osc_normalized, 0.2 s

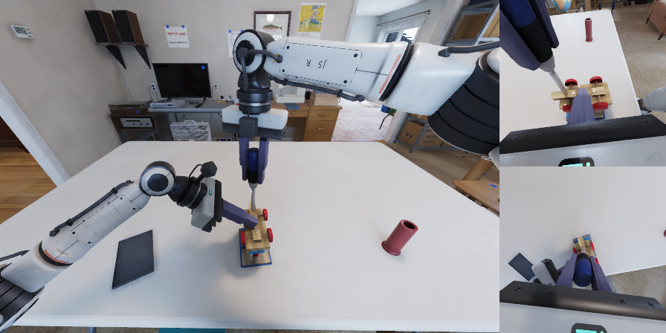R 503 -9 245, 0 0 -100, -35 -94 0, 30. L 462 -6 120, 11 -74 -66, -99 -15 0, 0. Base. Camera 159 0 496, 84 0 -54, 0 -100 0

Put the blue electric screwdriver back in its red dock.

[0.008, 0.003, 0.090, 0.000, 0.000, 0.000, 1.00, -0.001, 0.000, 0.006, 0.000, 0.000, 0.000, 1.00, 0.000, 0.000, 0.000]
